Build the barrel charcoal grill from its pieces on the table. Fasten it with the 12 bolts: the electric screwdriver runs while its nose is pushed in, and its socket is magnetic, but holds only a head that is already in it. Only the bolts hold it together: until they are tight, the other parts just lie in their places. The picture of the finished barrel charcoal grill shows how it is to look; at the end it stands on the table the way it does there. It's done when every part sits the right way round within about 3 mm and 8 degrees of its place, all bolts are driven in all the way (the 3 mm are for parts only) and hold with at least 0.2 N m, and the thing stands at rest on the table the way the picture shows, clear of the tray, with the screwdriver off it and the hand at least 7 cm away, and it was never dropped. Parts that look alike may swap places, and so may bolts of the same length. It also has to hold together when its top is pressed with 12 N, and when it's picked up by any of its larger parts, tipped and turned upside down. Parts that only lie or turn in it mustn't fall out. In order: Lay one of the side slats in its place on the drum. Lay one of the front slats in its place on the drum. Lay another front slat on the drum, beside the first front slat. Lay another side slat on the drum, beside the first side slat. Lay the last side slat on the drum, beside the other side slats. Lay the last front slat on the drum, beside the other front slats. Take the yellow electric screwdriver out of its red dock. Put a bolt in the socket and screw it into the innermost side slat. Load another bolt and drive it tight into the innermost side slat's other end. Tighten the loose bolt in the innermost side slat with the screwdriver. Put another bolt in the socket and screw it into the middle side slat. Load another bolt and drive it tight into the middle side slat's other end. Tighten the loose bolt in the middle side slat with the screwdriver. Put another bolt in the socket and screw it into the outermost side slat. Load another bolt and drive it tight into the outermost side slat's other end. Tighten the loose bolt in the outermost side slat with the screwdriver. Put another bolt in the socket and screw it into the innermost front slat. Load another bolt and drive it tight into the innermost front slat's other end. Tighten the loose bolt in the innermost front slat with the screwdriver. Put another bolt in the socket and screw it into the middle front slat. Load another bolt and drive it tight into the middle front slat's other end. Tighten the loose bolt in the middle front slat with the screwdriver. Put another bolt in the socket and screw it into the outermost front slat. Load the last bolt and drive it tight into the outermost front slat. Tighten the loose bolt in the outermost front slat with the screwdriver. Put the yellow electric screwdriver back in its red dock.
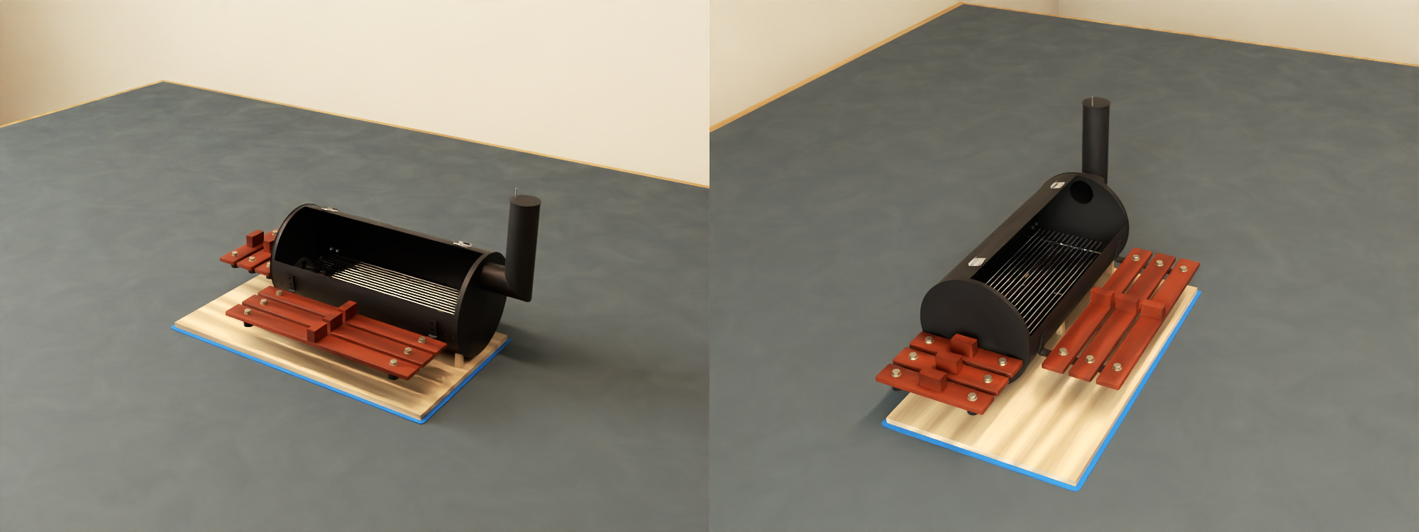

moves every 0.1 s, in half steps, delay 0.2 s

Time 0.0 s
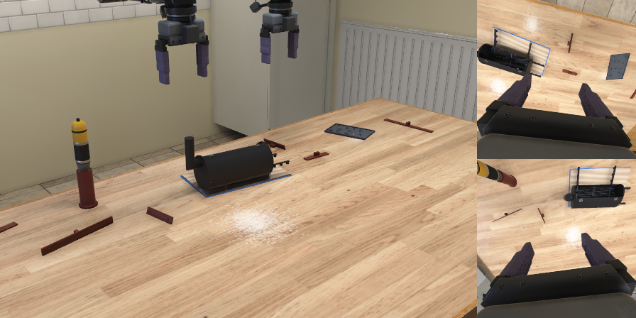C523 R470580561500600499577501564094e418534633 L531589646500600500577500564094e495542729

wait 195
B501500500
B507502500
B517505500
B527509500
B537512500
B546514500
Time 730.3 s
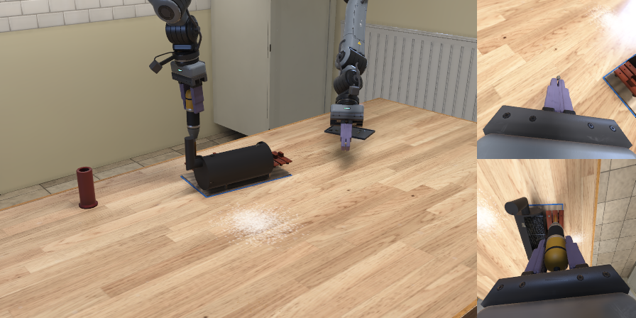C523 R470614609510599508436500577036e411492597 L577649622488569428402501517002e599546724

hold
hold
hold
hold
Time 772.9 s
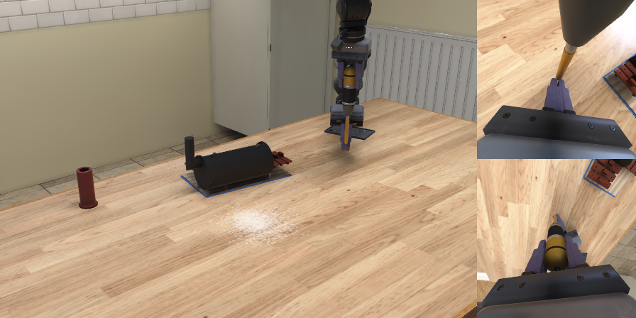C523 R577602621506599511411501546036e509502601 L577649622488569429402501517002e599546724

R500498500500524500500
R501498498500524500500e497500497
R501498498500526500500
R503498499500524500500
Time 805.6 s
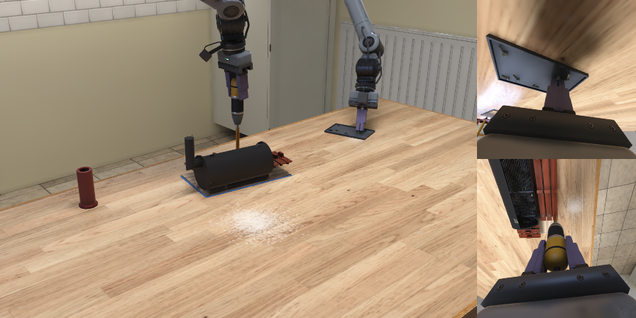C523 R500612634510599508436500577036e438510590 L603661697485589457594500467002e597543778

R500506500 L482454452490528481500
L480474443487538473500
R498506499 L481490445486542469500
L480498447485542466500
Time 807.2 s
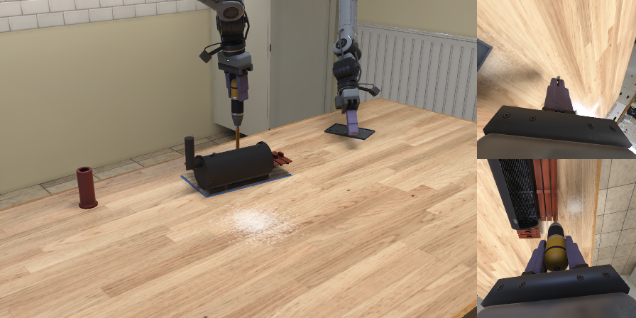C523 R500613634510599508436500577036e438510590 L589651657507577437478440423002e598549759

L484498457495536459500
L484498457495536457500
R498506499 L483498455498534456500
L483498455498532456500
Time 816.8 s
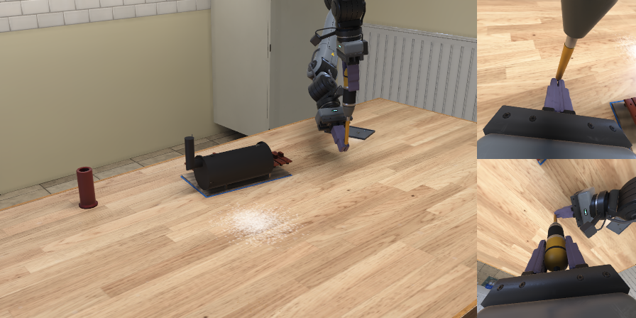C523 R578603621513599501492500600036e505508600 L577649622522561424404502474002e587553724

hold
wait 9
R500500500500498500500
R498500499500490500500
R497500501501480498500
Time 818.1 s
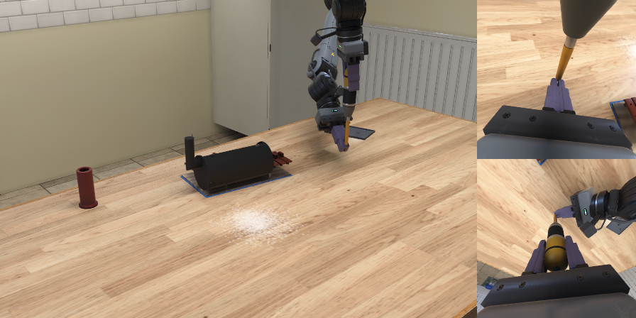C523 R578603621512599501492500600035e505508601 L577649622522561424404502474002e587553724

R497500501501476498500
R499500502500474500500
R502500501500474500500
R500498500500476500500
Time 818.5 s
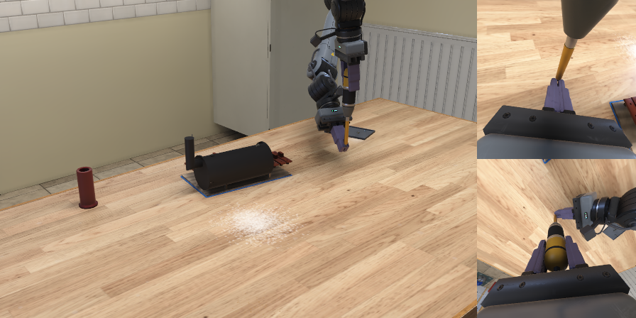C523 R577603621513599502477501597035e505507600 L577649622522561424404501474002e587553724

R500498500500476500500
R499498502500476500500
R499498502500476500500e509486499
R500498500500474500500
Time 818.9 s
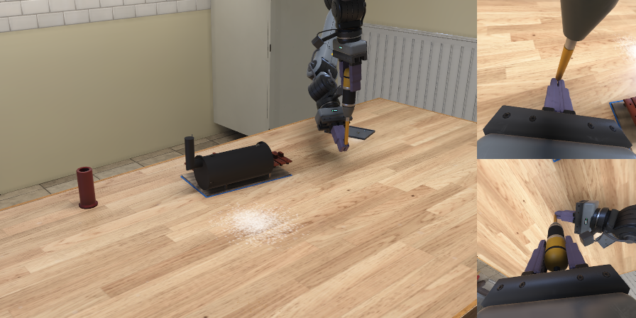C523 R577603621512599505459500591036e505506600 L577649622522561424404501474002e587553724

R500498500500474500500
R500498500500476500500
R500498500499476502500
R500498500500476500500
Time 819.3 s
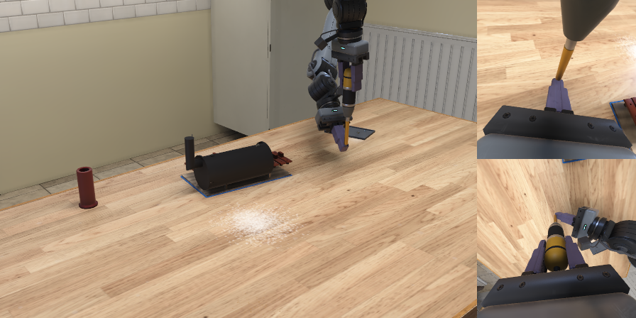C523 R577603621510599507440501580035e507503600 L577649622522561424404501474001e587553724

R500498500500476500500
R500498500500476500500
R500498500500474500500
R500498500498474499500
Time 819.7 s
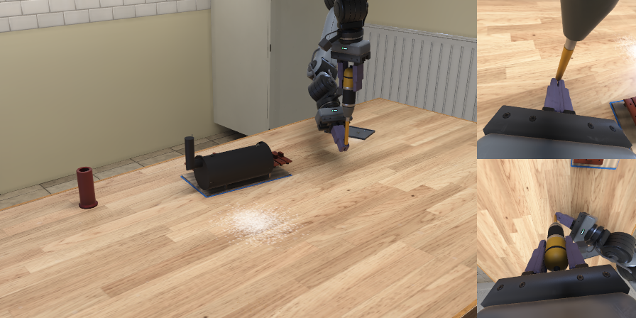C523 R577603621509599509428500569035e508502600 L577649622522561424404501474002e587553724

R498498499498476499500
R500498500500476500500
R500498500500476500500
R500498500500476500500
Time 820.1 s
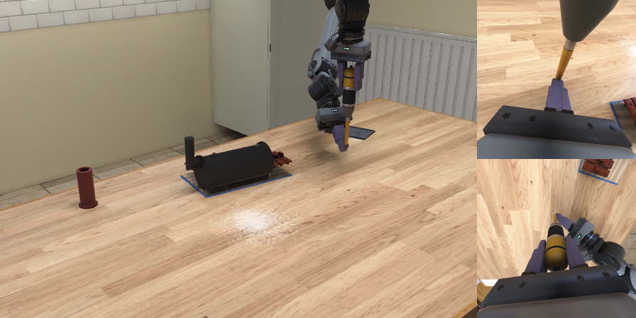C523 R577603621508599510416501554035e509500601 L577649622522561424404501474000e587553724

R498498499500476500500
R500498500500476500500
hold
R502498501498496499500
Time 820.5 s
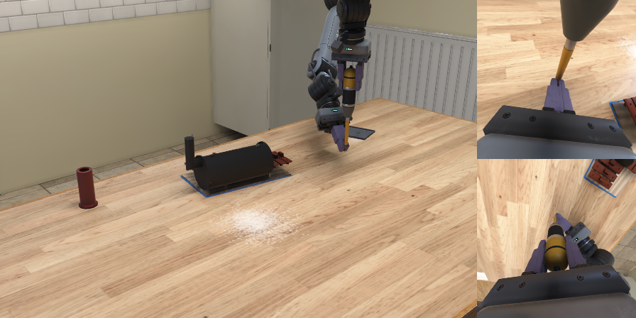C523 R577603621505599512406500535035e511499602 L577649622522561424404502474000e587553724

hold
R501498498500500500500
hold
R500498500
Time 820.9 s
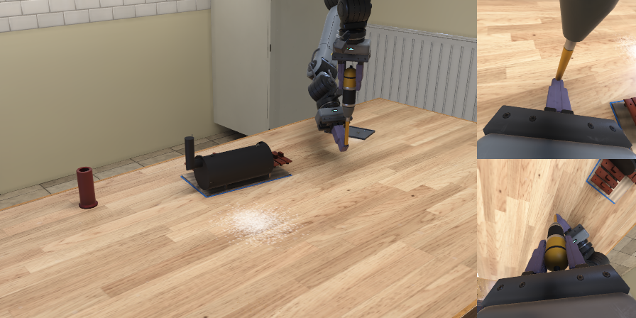C523 R577603621505599511406501533035e512499602 L577649622522561424404502474000e587553724

hold
hold
hold
hold
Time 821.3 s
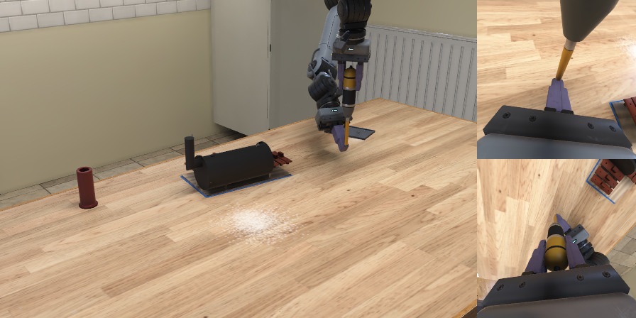C523 R577603621505599511406501533035e511499602 L577649622522561424404501474000e587553724

hold
hold
hold
hold
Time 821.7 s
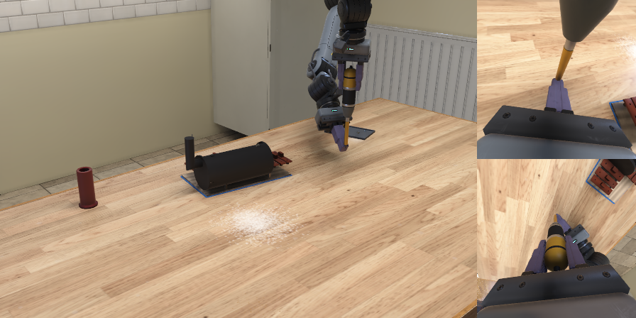C523 R577603621505599511406501533035e511499602 L577649622522561424404501474000e587553724

hold
hold
hold
hold
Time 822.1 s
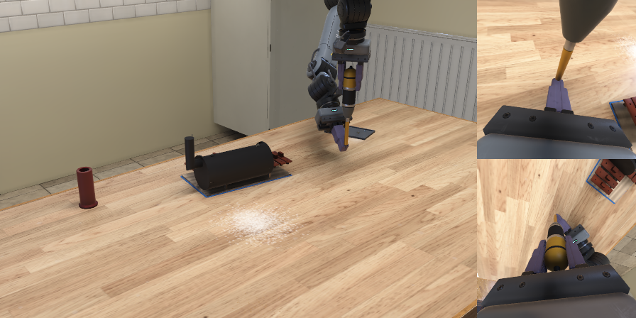C523 R577603621505599511406501533035e511499602 L577649622522561424404502474000e587553724

hold
hold
hold
hold
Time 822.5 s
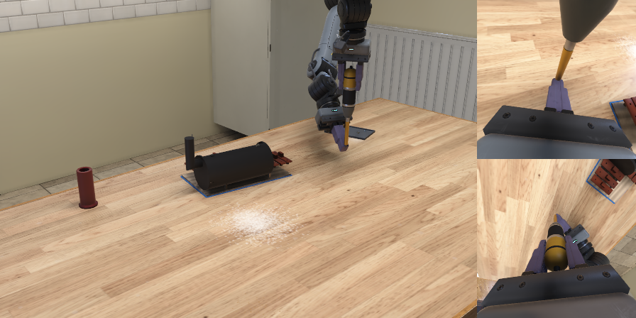C523 R577603621505599511406501533035e511499602 L577649622522561424404501474000e587553724

hold
hold
hold
hold
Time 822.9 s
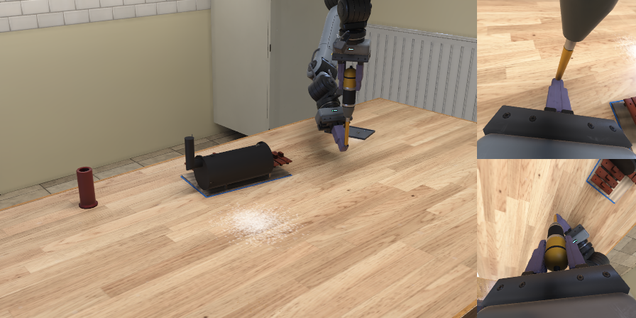C523 R577603621505599511406501533035e511499602 L577649622522561424403501474000e587553724

hold
hold
hold
hold
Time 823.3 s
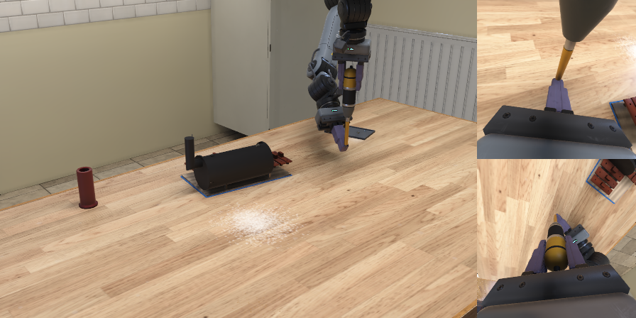C523 R577603621505599511406501533035e511499602 L577649622522561424404502474000e587553724

hold
hold
hold
hold
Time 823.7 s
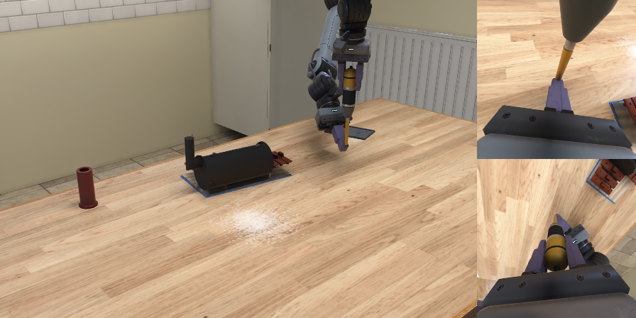C523 R577603621505599511406501533035e511499602 L577649622522561424403501474000e587553724

hold
hold
hold
hold
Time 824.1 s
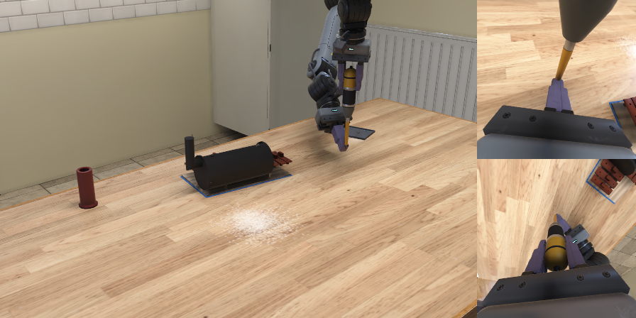C523 R577603621505599511406501533035e511499602 L577649622522561424404502474000e587553724

hold
hold
hold
hold
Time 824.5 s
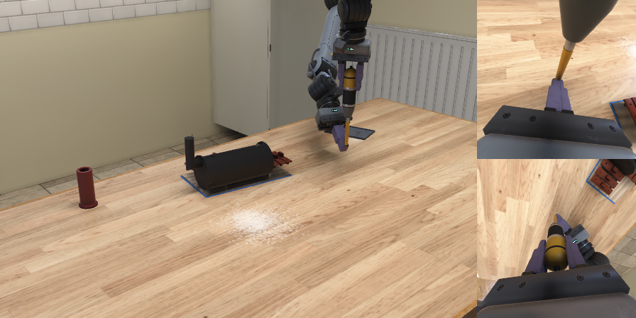C523 R577603621505599511406501533035e511499602 L577649622522561424404502474000e587553724

hold
hold
hold
hold
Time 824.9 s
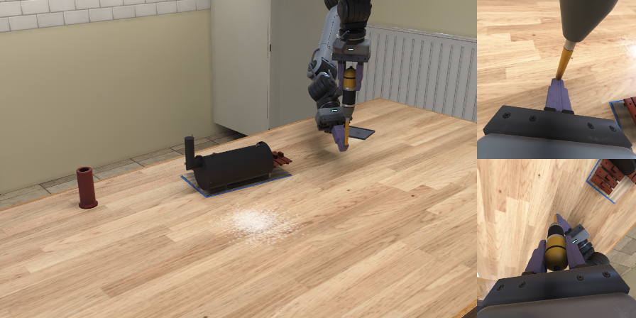C523 R577603621505599511406501533035e511499602 L577649622521561424403501474000e587553724

hold
hold
hold
hold
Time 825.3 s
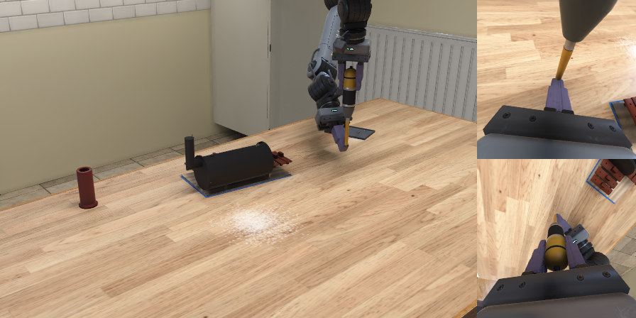C523 R577603621505599511406501533035e511499602 L577649622522561424404501474000e587553724

hold
hold
hold
hold
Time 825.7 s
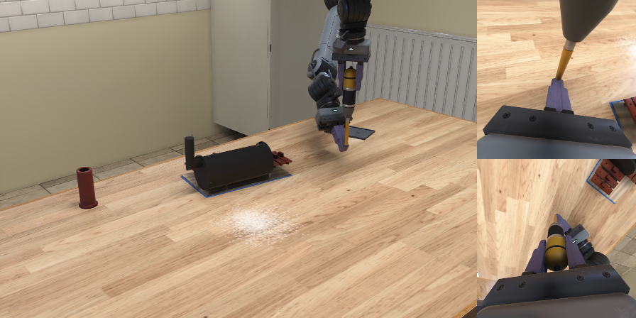C523 R577603621505599511406501533035e512499602 L577649622522561424404502474000e587553724

hold
hold
hold
hold
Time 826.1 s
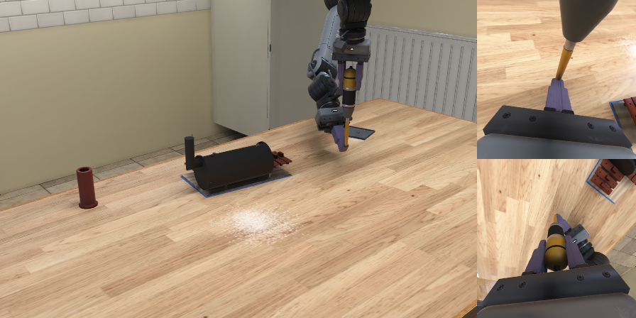C523 R577603621505599511406501533035e511499602 L577649622522561424404502474000e587553724

hold
R500500500
R500498500
hold
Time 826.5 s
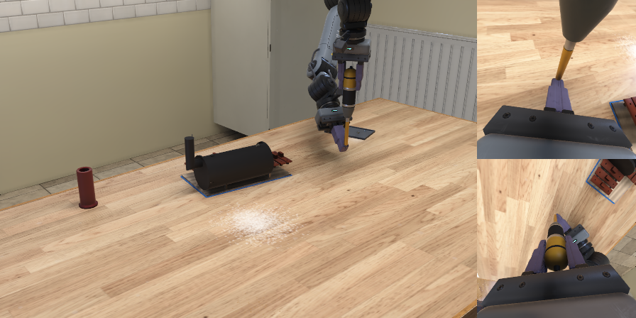C523 R577603621505599511406501533035e511499602 L577649622522561424404502474000e587553724

hold
hold
hold
hold
